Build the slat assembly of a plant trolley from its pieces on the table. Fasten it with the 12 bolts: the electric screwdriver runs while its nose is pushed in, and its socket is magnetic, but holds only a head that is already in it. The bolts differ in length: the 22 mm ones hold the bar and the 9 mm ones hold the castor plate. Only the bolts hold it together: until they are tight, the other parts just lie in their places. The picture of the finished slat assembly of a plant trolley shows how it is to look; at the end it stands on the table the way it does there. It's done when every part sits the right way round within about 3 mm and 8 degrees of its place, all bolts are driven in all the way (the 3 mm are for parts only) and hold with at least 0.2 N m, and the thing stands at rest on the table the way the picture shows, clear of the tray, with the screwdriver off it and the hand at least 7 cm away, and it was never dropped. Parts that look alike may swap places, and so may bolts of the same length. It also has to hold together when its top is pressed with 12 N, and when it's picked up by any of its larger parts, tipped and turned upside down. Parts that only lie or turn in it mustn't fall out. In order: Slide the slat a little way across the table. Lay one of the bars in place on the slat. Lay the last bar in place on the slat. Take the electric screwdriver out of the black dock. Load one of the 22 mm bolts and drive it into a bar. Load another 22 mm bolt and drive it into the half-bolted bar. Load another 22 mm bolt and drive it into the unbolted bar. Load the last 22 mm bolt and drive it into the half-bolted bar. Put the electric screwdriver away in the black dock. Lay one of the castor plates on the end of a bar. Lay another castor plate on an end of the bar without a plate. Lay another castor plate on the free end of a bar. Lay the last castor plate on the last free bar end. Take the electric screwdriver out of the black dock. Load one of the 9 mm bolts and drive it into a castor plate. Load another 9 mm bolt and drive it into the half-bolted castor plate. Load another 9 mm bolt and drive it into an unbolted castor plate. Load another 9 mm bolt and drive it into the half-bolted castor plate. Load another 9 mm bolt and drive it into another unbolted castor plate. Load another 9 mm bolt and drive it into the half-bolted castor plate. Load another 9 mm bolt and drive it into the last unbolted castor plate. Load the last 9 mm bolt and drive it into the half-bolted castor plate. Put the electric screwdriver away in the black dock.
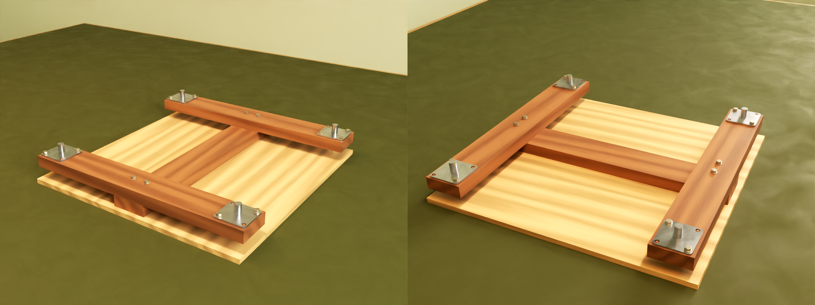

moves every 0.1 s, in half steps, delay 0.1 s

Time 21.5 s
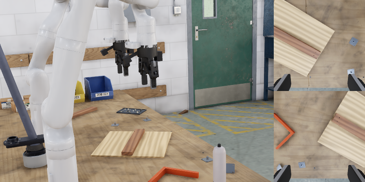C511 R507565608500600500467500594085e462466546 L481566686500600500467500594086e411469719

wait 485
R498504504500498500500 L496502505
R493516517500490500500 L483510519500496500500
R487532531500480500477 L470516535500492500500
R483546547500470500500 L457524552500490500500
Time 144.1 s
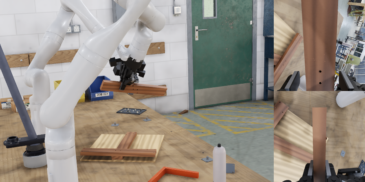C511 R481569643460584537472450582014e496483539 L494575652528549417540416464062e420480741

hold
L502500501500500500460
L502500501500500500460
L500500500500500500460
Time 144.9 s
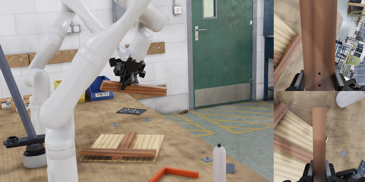C511 R481570643460584537472450582014e496483539 L494575652528549418540416464043e420480741

L500500500500500500490
hold
hold
hold
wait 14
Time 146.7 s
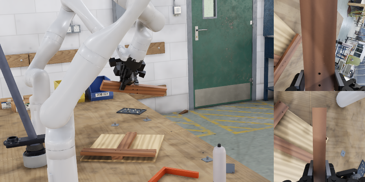C511 R481570643460584537472450582014e496482539 L494575652528549417540416464043e420480741

hold
hold
hold
R500498500500500500519
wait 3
L499500497
hold
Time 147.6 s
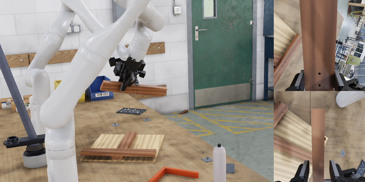C511 R481569643460584537472450582033e496482539 L494575652528549418540416463043e420480740

hold
R503496497
R507490494
R513476490
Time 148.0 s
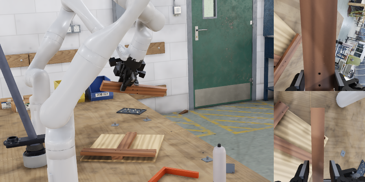C511 R481569642460584537472450582033e496482538 L494575652528549418540416463043e420480740

R516466487
R522458483
R524454478
R522466468497504501500 L497496507
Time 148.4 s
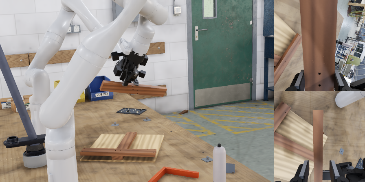C511 R484562639460584537472450582033e494481535 L494575652528549418540416463043e420480740

R521488455492510503500 L494492515
R525504435486518503500e466482471 L494502515510502497500
R532508418483522504527 L495520507521508496500
R535506409483526504500 L492538503533514494500
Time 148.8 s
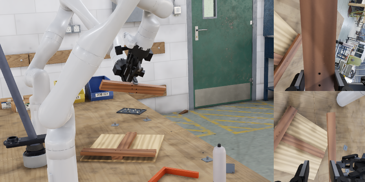C511 R490558627463586535481456588033e486477527 L492575654528552419538417459043e418478737

R535506404481526503500 L489552506544518492500
R532504407481526503500 L487556505549520492500
R536508407481528503500 L489556506551522493500
R535508409481526503500 L488554508550524495500
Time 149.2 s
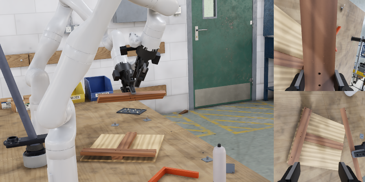C511 R498560607467589531500467595060e476473520 L490587655521574436526433431043e420473722

R532506412484526502500 L489552506547526496500
R531504413485526500500 L489550506544526499500
R531506413485524500500 L489550506545526501500
R534506412484526502500 L487554505545528501500
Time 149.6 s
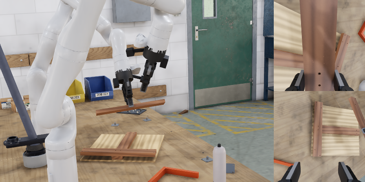C511 R504561590471592527518477596060e469471517 L488597656513589457511455411043e423472711

R535506409484528502500 L486556507546530504500
R536504407485528500500 L487564510544530508500
R535504404486528498500 L490572509540530508500
R535506404486530498500 L489576506531522508500
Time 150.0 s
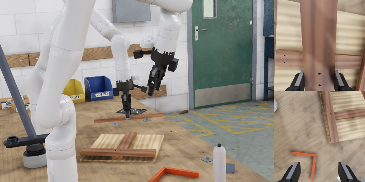C511 R512562570475594523537488592060e464469515 L486609657504599485491485401043e431475694

R535506404486530498500 L492564503517512505500
R535506404486530498500 L495542502
R535506404486530498500 L497520501
R535506404486528498500 L498504499501500498500
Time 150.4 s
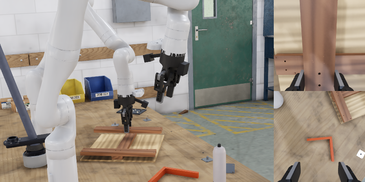C511 R519563549481597518557496582060e460469513 L484622658499600499481499402043e441482684

R536506407488528497500
R536504407489530495500
R534504406488532497500
R535504404489530495500
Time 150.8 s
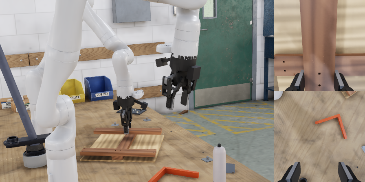C511 R528564526487598512576502565060e461471509 L484623658500600500481500402043e441482683

R537506405489530495500
R537504405489530495500
R536504407489530495500
R536506407490530494500
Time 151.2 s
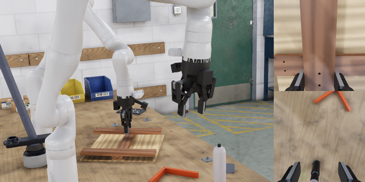C511 R536565505492599507589504546060e465473504 L484623658500600500481500402043e441482683

R535506409490530494500
R534508408492530492500
R532512412492530492500
R525522428493524495500
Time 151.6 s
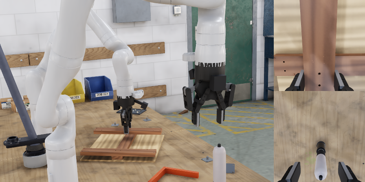C511 R543567485497600503597502524060e469477499 L484623658500600500481500402043e441482683

R515532463495512496500
R507534488
R503518499
hold
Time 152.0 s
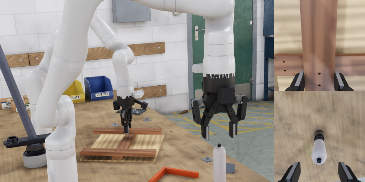C511 R546572478499600500599500516060e471479497 L484623658500600500481500402043e441482683

R499498502
R499500502500500500500
R500500500
hold
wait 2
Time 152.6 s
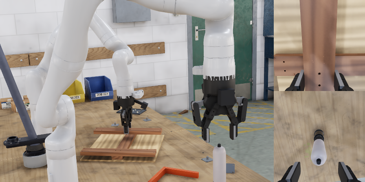C511 R546573478500600500599500516060e471479497 L484623658500600500481500402043e441482683

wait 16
R500508500 L503500508
R500524500 L505502524
R497540501 L507502540
R497546501 L506502548
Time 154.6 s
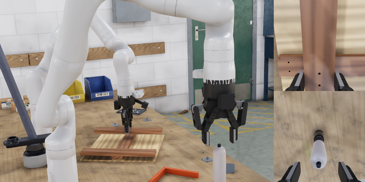C511 R546576478500600500599500516060e471479496 L485623662500600500481500402043e441482684

R500546500 L508504553
R500546500 L509508556
R499544502 L507512546
R499538502 L504516528
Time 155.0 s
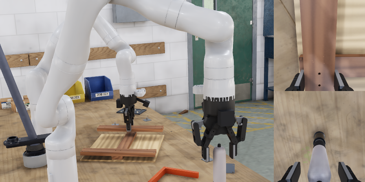C511 R546586478499600500599501516060e473481494 L487625673500600500481500402043e442482691

R500526500500500500460 L503518514
R500510500500500500460 L501516507
R500502500500500500460 L500510500
R500500500500500500460 L501506498
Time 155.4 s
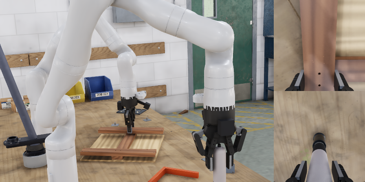C511 R546591478499600500599501516032e474482493 L487628676500600500481500402043e445484693

R500500500500500500490 L501506498
R500500500498500499490 L500504500
R500500500498500499490 L498504499
L500504500
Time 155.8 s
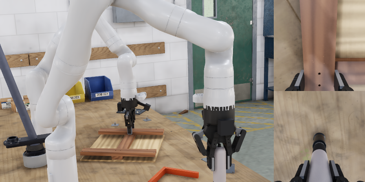C511 R546591478499600500599501516032e474482494 L487629676500600500481500402043e446485692

L500504500
L500504500
hold
hold
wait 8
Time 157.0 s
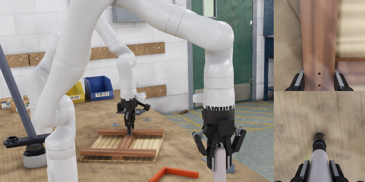C511 R546591478499600500599501516032e474482493 L487630676500600500481500402043e446485692

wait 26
L500504500502500501517
R501492498
R501480498 L500504500
R501458498
R500440500
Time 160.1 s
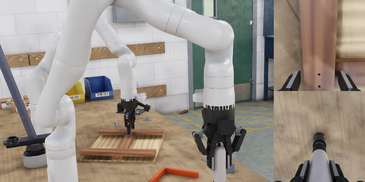C511 R546589478499600500599501516032e473481494 L487630676500600500481500402060e446485692

R500432500 L500496500
R500430500 L500488500
R500430500 L500478500
R499432502 L500472500
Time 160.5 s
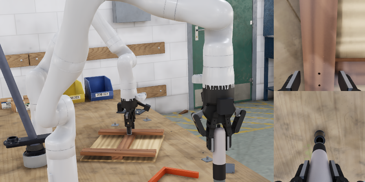C511 R546576478499600500599501516032e471479497 L487629676500600500481500402060e446485692

R498440506502500501500 L502464501
R497446512 L501454503
R490462535504502502500 L502448522499498502500
R480480565506502502500e476482521 L504448549498496504460
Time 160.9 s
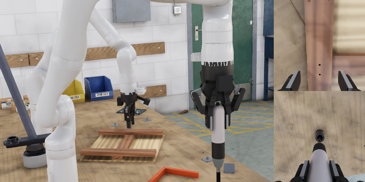C511 R545563479499600500599500516032e469477499 L487621676500600500481500402060e440481693

R471494586506500502500 L508464575498494504460
R469496591507502503500 L510488586498494504460
R469498591509502504500 L508504596500492506460
R470500594509502504500 L508510601500492506482
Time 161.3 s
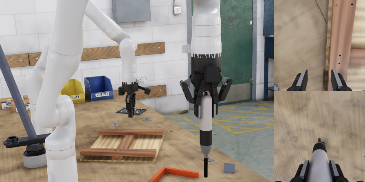C511 R540561495498600505599501514032e464472505 L489614690498600499484499401028e436478702

R470500594507502503500 L509508599500492504500
R470500594507502503500 L505510597500492504500
R469498591510502502500 L510506597500492504500
R468500593509500504500 L509506599500492504500
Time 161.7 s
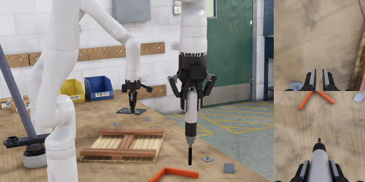C511 R533561518496599511599503513032e457468515 L491616714494600499491498400011e439482715

R469498591507502503500 L510508597500492504500
R470498594509502504500 L509508599500492504500
R468498593509502504500 L507508598500492504500
R468500593509502504500 L508508596500492504500
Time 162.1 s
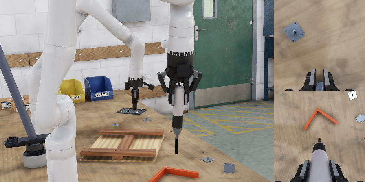C511 R526562538493598517599504512032e453465521 L493617735491600498497498400011e442487725

R468498593508502501500 L511508595500492504500
R469500591507500503500 L510508597502492505500
R471500592509500504500 L509508599502492505500
R471500592509502504500 L510508597500492504500
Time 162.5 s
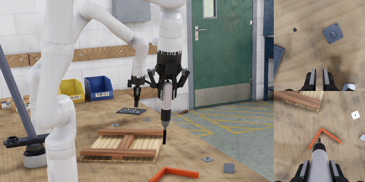C511 R519562558492597523599506511032e450464526 L495619756487599498503499400011e446495735

R468500593509502504500e494498508 L510508597500492504500
R468502593507502503500 L508510596501492503500
R469502591509502504500 L506524585501492503500
R469500591509502504500 L504540575503494503500
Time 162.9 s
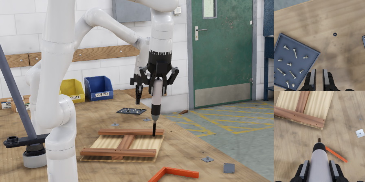C511 R512563578490595529599508510032e450464529 L497621777484599498509499400011e449505746

R472500590509502504500 L505550545501498503500
R471500592509502504500 L502546520
R471500592509502504500 L503530503
R471498592508502501500
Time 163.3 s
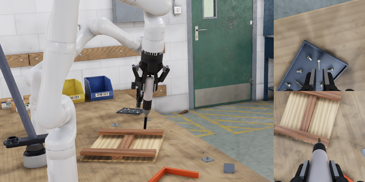C511 R506564598487593534599510509032e453464531 L498630786483598497511499401011e453513751

R471498592508502501500 L501502498
R470498594509502504500
R471500592509502504500
R471498592510500502500
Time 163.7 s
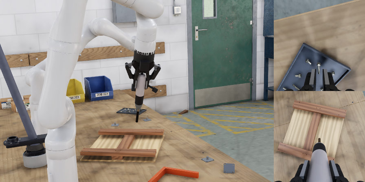C511 R499564618486591540599512508032e460465534 L498631785483599498511500401011e453513750

R469498591510500502500
R471500592509502504500
R471500592509502504500
R473498593509502504500
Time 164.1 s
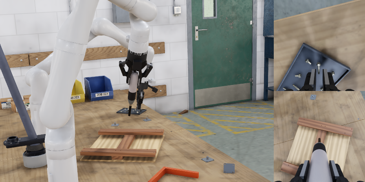C511 R492565638484588545599514508032e468468541 L498631785483599498511500401011e453513750

R470498594509502504500
R472498594510502502500
R473500591510502502500
R475500587510502502500
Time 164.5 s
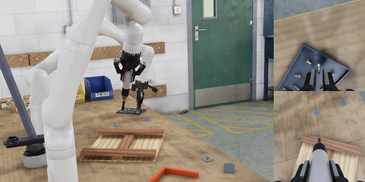C511 R486565656482585549598516508032e473470548 L498631785483599498511500401011e453513750

R478500573507502503500
R486496555506502500500
R493496532
hold
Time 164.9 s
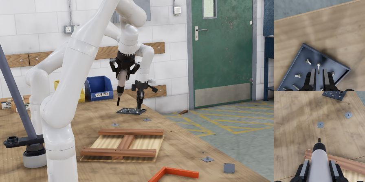C511 R481565672481582553598518507032e477473559 L498631785483599498511500401011e453513750

R504498502502500501500
hold
R500498500502500501500
hold
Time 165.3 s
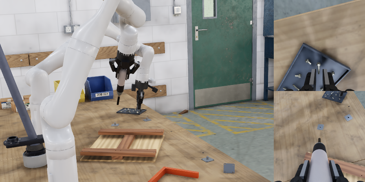C511 R481566673481582554598518507032e478473559 L498631785483599498511500401011e453513750

hold
hold
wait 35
L499502502
L497506501
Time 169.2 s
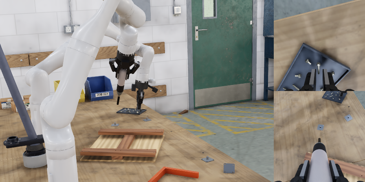C511 R481565673481582554598518507032e478473558 L498631785483599498511500401011e453513750

L497510501
L497512501
L500510500
L500510500
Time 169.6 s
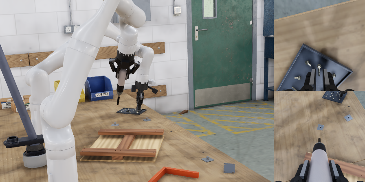C511 R481565673481582554598518507032e478473558 L497633786483599498511500401011e453514751

L500506500
L498504499500500500489
hold
hold
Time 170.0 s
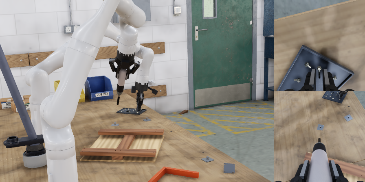C511 R481565673481582554598518507032e478473558 L498634786483599498511500401011e453514751

hold
L500498500
hold
L500504500
L500504500
